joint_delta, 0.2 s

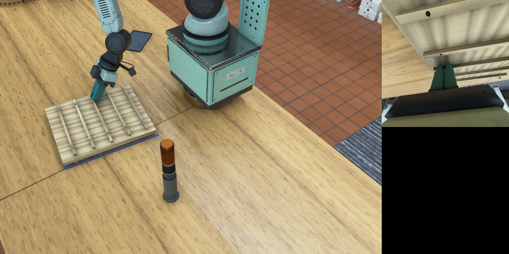R joints 50 58 24 138 5 -41 -39, 373 -174 48, 51 -7 -86, 12 99 -1, 6. Camera 645 818 912, -39 -57 -73, -82 57 -1

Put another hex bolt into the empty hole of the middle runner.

R499501499499501501500494
